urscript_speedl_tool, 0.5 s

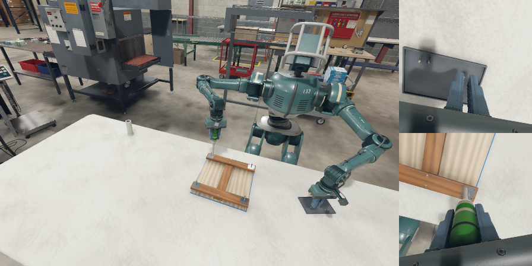R 112 643 902, 0 100 -1, -99 0 -17, 31. L 591 786 573, -1 100 0, -100 -1 -5, 8. Base. Camera 1595, 2 56 82, 100 -4 0

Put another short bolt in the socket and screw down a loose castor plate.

speedl(in_tool([0.002, -0.001, 0.016, 0.00, 0.00, 0.00]), a=5) # right
rq_move(255) # right
speedl(in_tool([-0.001, -0.002, 0.051, 0.01, 0.00, -0.05]), a=5) # left
rq_move(234) # left
set_base([0.000, 0.000, 0.000])
